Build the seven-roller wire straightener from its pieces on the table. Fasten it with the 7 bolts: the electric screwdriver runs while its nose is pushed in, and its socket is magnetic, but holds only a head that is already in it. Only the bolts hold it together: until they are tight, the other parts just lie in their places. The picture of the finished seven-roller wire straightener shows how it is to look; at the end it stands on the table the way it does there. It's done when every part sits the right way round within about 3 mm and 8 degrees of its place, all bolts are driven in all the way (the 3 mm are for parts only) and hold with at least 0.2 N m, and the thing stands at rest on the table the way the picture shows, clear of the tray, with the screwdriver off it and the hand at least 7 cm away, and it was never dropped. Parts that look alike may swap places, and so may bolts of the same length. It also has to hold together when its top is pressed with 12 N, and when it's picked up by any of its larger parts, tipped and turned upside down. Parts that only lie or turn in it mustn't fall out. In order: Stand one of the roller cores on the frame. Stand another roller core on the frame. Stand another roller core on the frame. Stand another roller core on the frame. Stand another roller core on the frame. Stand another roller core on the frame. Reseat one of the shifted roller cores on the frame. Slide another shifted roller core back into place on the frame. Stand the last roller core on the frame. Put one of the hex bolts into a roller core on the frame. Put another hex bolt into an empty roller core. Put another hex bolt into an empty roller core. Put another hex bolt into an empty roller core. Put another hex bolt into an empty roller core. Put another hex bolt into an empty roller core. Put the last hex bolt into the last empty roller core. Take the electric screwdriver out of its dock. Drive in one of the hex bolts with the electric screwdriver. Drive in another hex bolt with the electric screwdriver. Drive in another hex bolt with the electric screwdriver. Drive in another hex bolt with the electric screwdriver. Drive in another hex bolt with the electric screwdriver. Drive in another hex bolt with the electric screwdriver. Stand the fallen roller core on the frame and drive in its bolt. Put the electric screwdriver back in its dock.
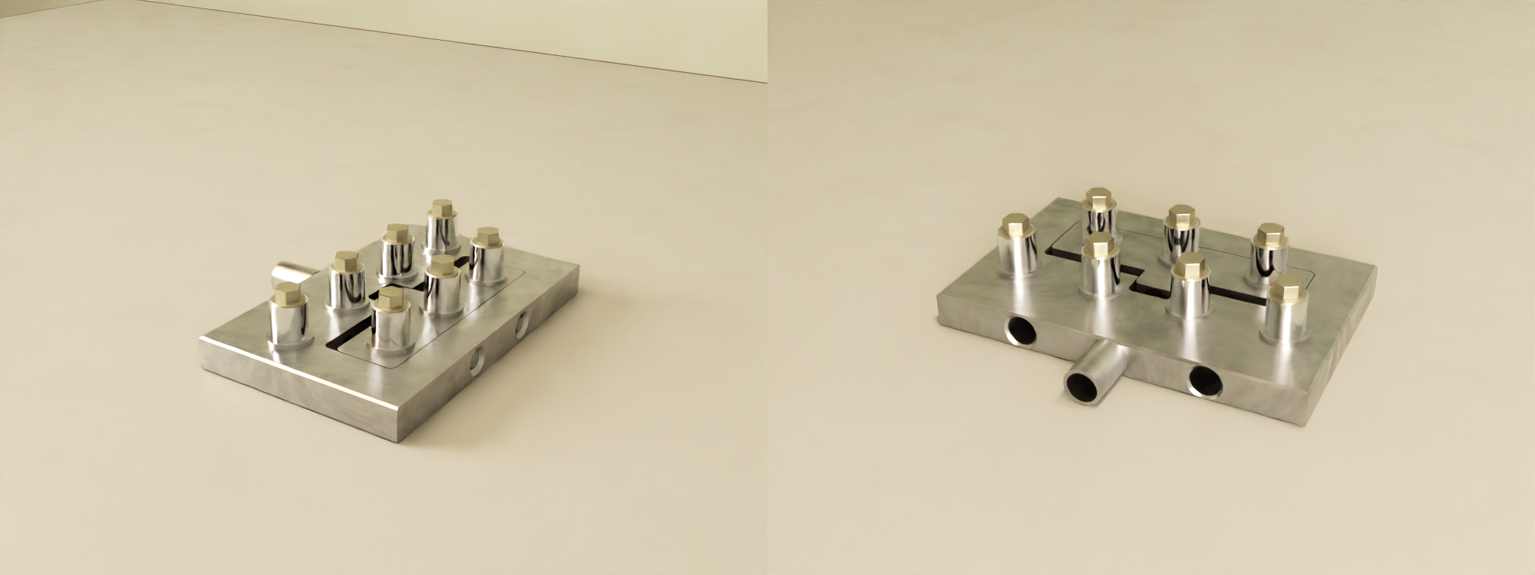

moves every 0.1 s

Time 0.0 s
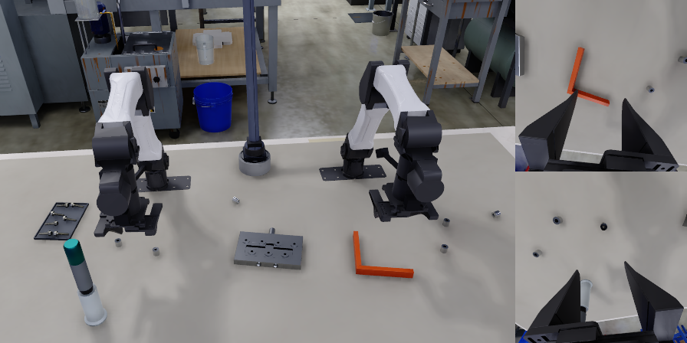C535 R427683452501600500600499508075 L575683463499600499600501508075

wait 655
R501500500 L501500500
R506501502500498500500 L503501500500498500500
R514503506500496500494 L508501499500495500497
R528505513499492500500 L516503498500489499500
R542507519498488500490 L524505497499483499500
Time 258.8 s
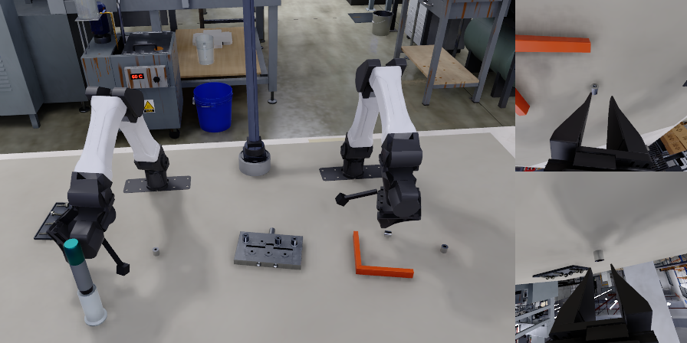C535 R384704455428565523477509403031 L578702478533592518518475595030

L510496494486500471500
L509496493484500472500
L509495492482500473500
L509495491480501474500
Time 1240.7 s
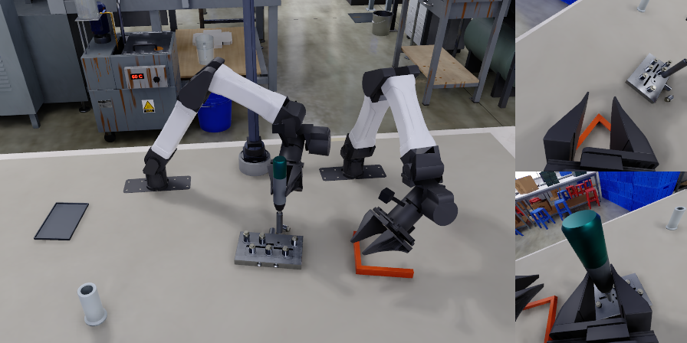C535 R508667461477541412403491522030 L551686440432564465455501589040

hold
hold
hold
hold
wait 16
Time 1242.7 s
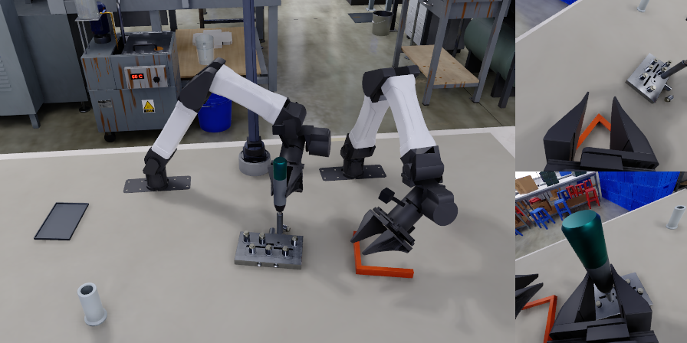C535 R509667461476541412403491522030 L551686440432564465455501589040

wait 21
R498488498
hold
R497487497
hold
R498487497
R499488498
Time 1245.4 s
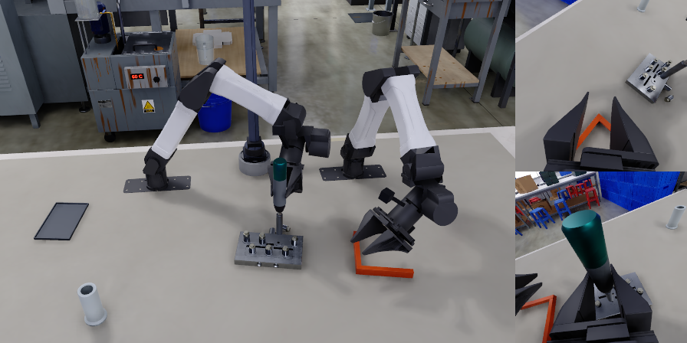C535 R508668460476541412403491522030 L551686440432564465455501589040

R499490498494500501500
R499492499496500501500
R499493499
R499493499497499500500
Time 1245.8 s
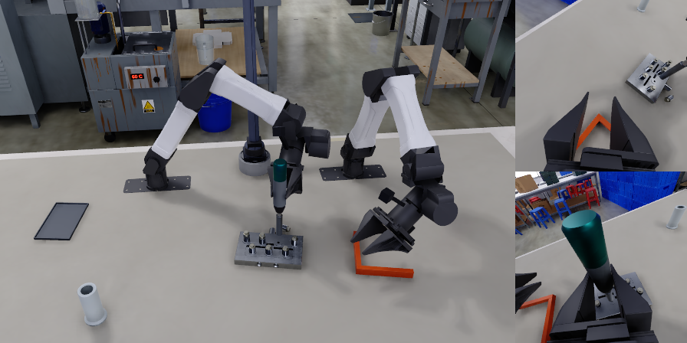C535 R508669460476541412403490522030 L551686440432564465455501589040

R498494499498500500500
R498494499499500500500
R499500500501500500500
R500507501505499500500
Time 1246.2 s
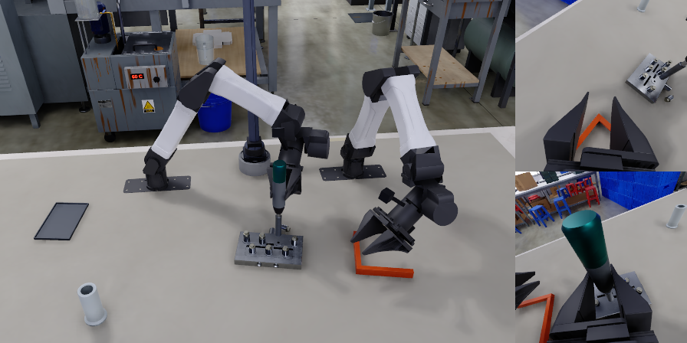C535 R508670460476542413403490522030 L551686440432564465455501589040

R500512502507499500500
R501514503507499500500
R501510502505499500500
hold
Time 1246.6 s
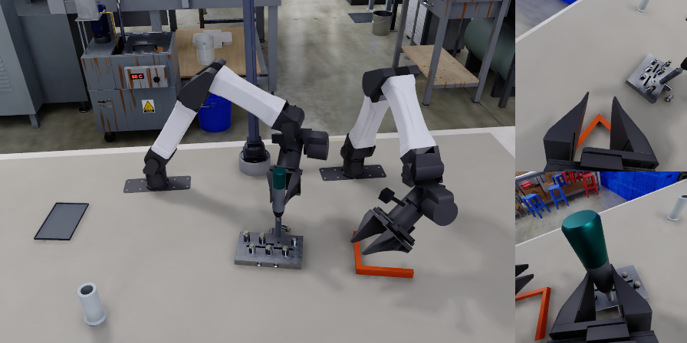C535 R508674461477549416403488520030 L551686440432564465455501589040

R501501499
hold
hold
R501496498497500501500
hold
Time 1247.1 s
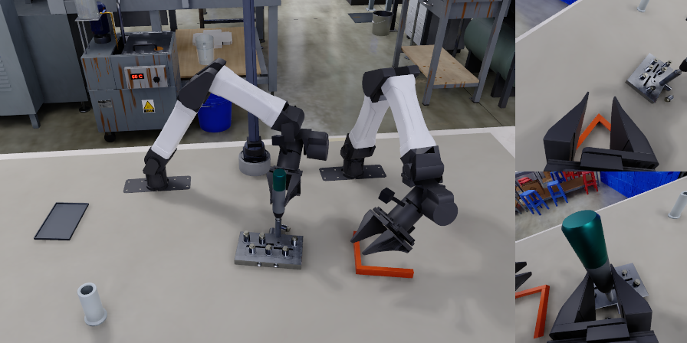C535 R508675462477551417403488520030 L551686440432564465455501589040

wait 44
R500491497495500500500
R500488497494500500500
R500484496492500500500
R500479496490501500500
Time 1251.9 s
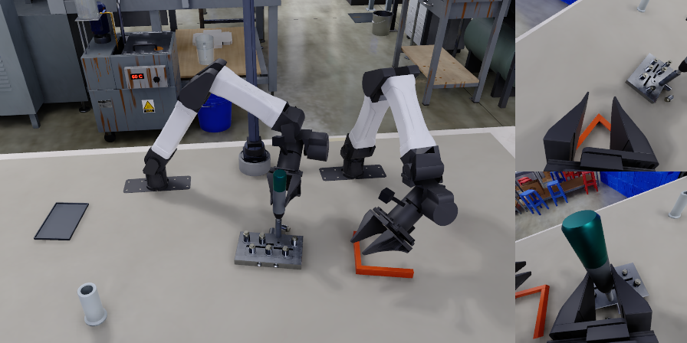C535 R508676461477551417403488520030 L551686440432564465455500589040

R499474495488501500500
R498470495486501500500
R497468495485502501500
R496467496485502500500
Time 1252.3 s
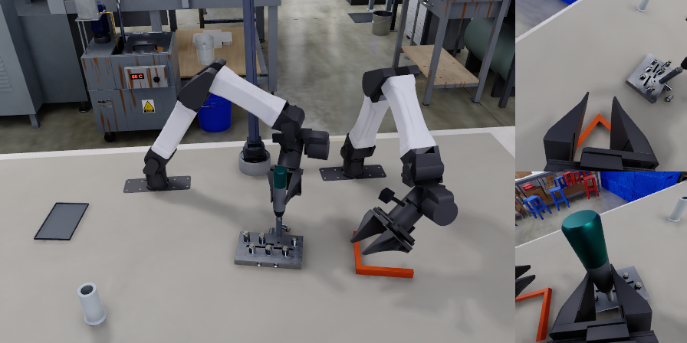C535 R508672461477547415403489520030 L551686440432564465455500589040

R497468496486502500500
R496470497
R497471497
R497473498491501500500
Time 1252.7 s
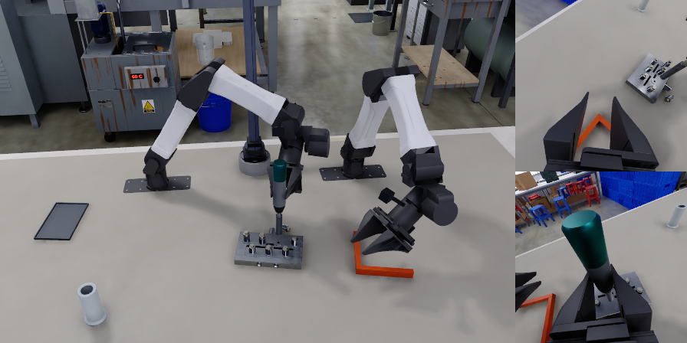C535 R508668460477542412403491521030 L551686440432564465455500589040

R498476498
R498479498
R498481498
hold
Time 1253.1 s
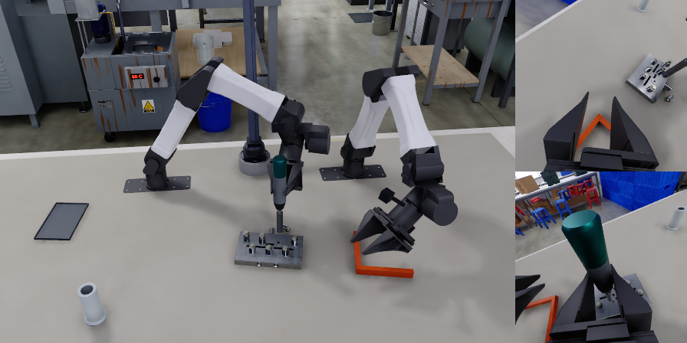C535 R508666460477541412403492522030 L551686440432564465455500589040

hold
hold
R498484498
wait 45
R498487499
R499489500
R500492501
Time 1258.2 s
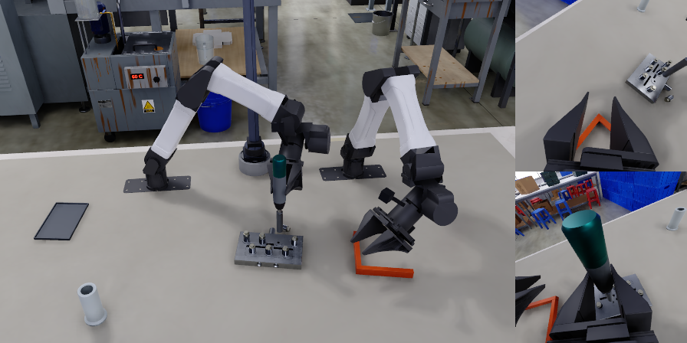C535 R508666460477541412403492522030 L551686440432564465455500589040

R500494501
R500495500
R500494500
hold
